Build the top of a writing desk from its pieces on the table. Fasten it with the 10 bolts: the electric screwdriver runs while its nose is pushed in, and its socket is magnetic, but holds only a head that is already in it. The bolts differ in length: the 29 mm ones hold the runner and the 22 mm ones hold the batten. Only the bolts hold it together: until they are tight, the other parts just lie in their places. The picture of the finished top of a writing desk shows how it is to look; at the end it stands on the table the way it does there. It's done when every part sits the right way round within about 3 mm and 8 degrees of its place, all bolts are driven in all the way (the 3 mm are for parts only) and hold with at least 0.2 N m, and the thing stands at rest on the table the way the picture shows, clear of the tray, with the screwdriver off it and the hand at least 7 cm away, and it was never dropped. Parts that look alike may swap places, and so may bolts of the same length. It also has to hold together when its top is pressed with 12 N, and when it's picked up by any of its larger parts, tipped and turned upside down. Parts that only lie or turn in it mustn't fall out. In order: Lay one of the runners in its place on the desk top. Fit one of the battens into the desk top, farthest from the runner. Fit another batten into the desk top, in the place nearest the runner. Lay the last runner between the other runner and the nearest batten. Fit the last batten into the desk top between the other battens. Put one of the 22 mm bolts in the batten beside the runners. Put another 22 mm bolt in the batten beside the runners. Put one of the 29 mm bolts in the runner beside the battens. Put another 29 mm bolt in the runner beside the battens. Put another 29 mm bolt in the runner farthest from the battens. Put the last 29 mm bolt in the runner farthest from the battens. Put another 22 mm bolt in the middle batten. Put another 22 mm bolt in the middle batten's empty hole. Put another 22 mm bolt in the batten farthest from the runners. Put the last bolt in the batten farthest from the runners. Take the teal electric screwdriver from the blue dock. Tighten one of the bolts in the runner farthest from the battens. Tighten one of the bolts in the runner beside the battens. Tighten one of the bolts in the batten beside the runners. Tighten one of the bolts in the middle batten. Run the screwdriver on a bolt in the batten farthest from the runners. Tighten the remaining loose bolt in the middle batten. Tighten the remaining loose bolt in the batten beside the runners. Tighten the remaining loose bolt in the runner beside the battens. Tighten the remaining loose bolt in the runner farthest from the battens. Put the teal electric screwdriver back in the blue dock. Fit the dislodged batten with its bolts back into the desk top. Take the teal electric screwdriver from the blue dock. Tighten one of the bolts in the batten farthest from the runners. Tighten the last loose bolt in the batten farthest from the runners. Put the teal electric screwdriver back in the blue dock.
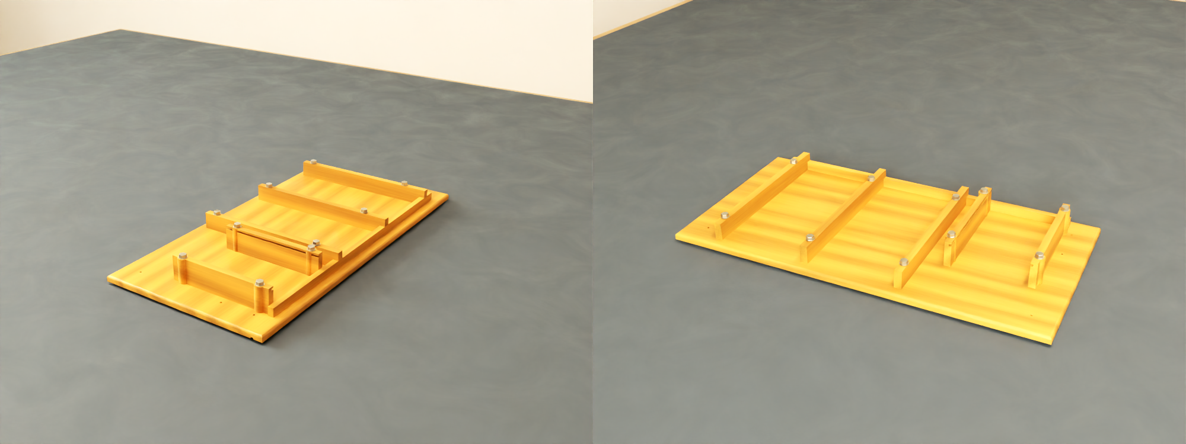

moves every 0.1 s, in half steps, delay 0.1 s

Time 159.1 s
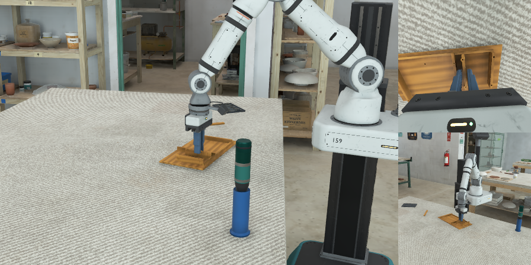C517 R500642640500600501459501409012e555507643

R503482501
R501482502
R500482500
R500484500
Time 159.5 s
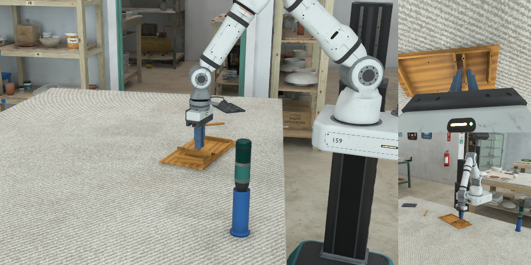C517 R500637640500600501459501409012e557504644

R499484507500504500500
R503482521500512500500
R503480539500526500528
R503484563500540500500
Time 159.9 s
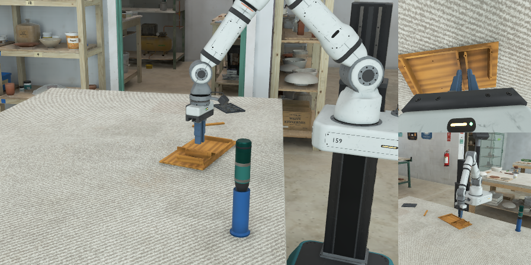C517 R501634644500600501450501413012e560502646

R502490579500552500500
R504496589500562500500
R507500595500568500500
R507500599500570500500
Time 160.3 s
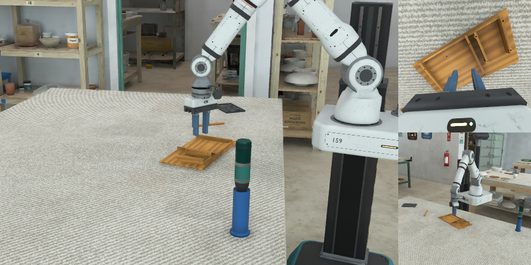C517 R502632659500600500422500437037e561501653

R508498601500570500500
R509496603500568500500
R511498602502568499500
R509500603502570499500
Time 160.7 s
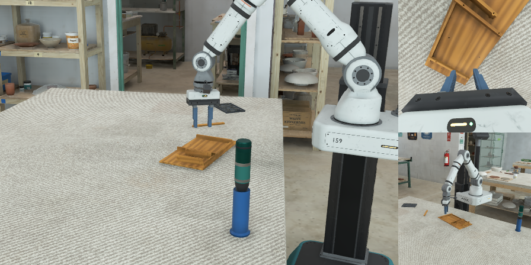C517 R504632680500600499401500484040e562501665

R508502601500570500500
R506504602500568500500
R505506600502568499500
R505506596502570499500
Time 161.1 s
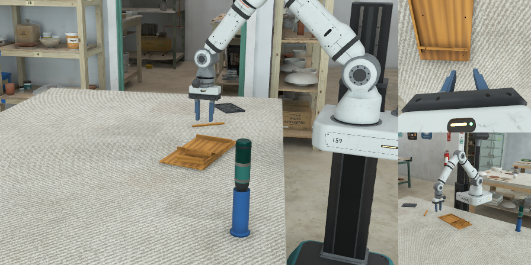C517 R506633704500600499409500541040e563505679

R508506596500570500500
R509506603500570500500
R510510600502566499500
R507514587502558499500
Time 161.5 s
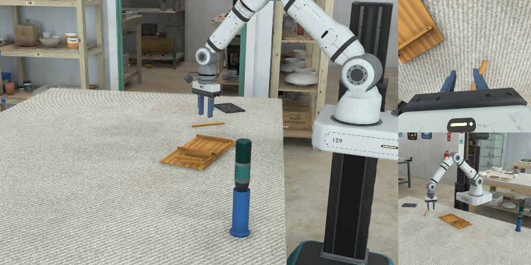C517 R507634722500600499436501577040e563508688

R506512568500546500500
R503508546501532502500
R499504528503518501500
R500502512502508499500
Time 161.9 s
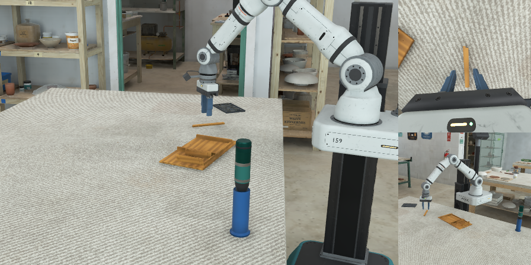C517 R507636735500600499462500592040e564513696

R499500503500502500500
hold
hold
R500500500
hold
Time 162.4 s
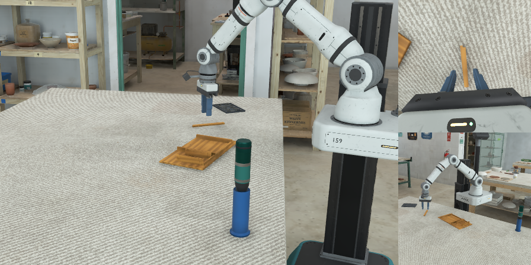C517 R507637735500600500464500593040e564514697

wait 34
R500502500500500500496
R500508500
R503516501
R504526503
R505534502
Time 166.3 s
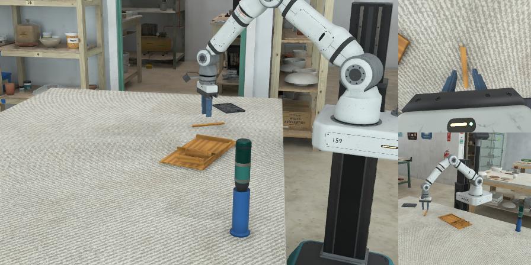C517 R507638736500600500464500593036e563515697

R505538502
R504534503
R503524501
R503518501
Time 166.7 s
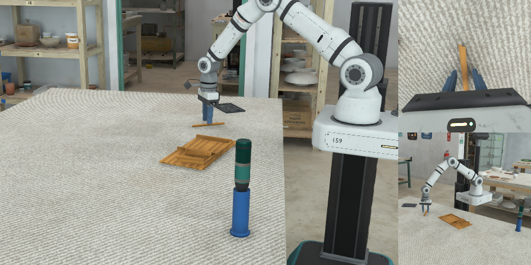C517 R508646736500600499464500593036e561520700

hold
R500504500
R500500500500500500475
hold
hold
